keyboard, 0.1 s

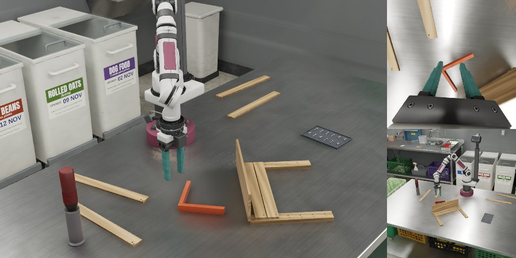R -79 862 1419, 0 100 2, 69 -1 72, 42. Camera 952, -1 45 89, 100 3 0

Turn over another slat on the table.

> a22 f7 s1 q3 l1
